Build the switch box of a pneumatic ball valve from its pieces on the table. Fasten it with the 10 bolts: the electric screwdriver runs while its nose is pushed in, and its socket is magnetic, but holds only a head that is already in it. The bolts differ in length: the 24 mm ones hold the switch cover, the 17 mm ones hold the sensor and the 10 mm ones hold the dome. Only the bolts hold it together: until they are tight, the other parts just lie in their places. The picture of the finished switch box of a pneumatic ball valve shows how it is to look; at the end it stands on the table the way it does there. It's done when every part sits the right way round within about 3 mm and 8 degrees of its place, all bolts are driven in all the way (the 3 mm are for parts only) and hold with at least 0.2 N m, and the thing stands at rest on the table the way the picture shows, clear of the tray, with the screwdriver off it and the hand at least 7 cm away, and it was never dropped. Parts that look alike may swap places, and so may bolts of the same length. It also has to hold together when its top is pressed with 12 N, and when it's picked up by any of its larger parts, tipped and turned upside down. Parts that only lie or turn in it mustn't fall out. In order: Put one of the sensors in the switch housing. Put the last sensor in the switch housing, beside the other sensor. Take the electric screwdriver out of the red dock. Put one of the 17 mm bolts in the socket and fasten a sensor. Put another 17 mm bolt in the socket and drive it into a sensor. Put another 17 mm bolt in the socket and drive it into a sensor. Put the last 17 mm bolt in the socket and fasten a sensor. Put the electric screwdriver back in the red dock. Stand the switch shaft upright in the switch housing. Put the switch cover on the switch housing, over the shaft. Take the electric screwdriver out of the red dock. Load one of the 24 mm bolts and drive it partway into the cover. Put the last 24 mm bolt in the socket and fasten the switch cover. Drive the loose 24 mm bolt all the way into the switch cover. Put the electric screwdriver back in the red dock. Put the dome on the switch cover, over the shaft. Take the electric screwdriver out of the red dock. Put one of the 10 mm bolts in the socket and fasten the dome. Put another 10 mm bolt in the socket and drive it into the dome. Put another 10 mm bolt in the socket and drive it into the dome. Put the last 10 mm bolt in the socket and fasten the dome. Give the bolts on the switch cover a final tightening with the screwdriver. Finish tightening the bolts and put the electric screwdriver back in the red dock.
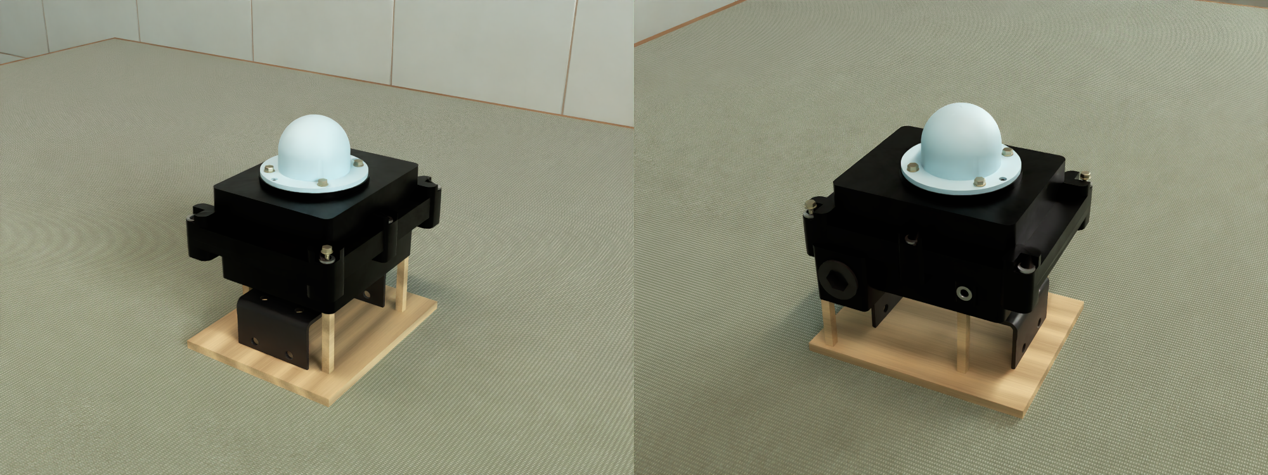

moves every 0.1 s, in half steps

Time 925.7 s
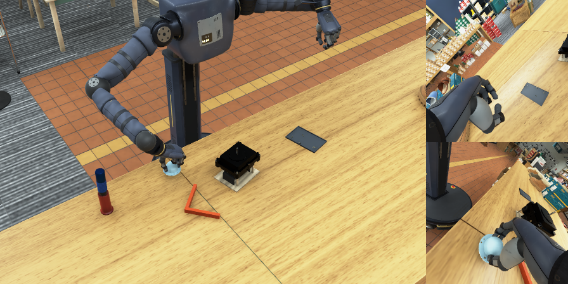C542 R456839596500600500583500556036t515519624i524570626m506570625r490543556l478542551e386775636 L605758679500600500462500592004t518467607i518439608m506457574r490460566l479461560e613753767

R523472498500520500500
R531466496499528498500
R538464495499534498500
R540462496500536500500
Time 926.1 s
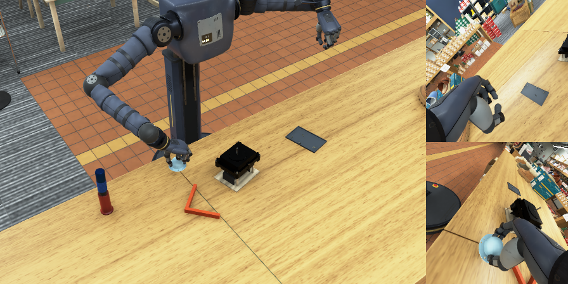C542 R462832595500600499592500539036t515519624i524570626m506570625r490543556l478542551e385772636 L605758679500600500462500592004t518467607i518439608m506457574r490460566l479461560e613753767

R540464496500536500500
R541466498499536498500
R539466499499536498500
R538466500500536500500
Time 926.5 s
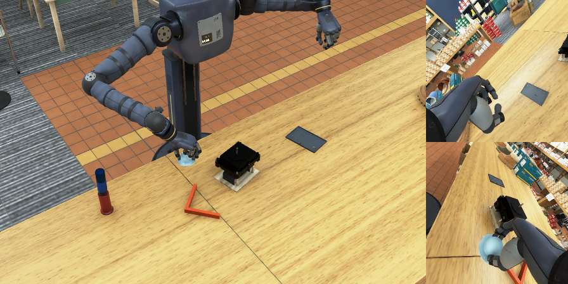C542 R471824595500600499599500512036t515519624i524570626m506570625r490543556l478542551e384769635 L605758679500600500462500592004t518467607i518439608m506457574r490460566l479461560e613753767

R536470501500536500500
R536472501500536500500
R538472500500534500500
R539470499500534500500
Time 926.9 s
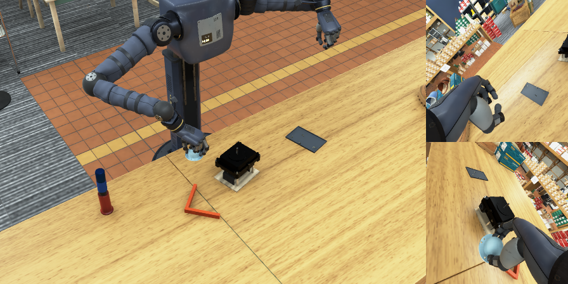C542 R479818595500600499599500486036t515519624i524570626m506570625r490543556l478542551e386770634 L605758679500600500462500592004t518467607i518439608m506457574r490460566l479461560e613753767

R538472495500536500500
R537474494497536499500
R538476495497536499500
R537474498500536500500
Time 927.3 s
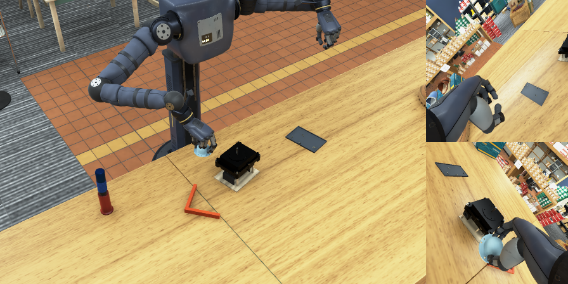C542 R488812593499600498591500460036t515519624i524570626m506570625r490543556l478542551e391774631 L605758679500600500462500592004t518467607i518439608m506457574r490460566l479461560e613753767

R537474498500536500500
R537476498500536500500
R541476498500536500500
R543476497500536500500
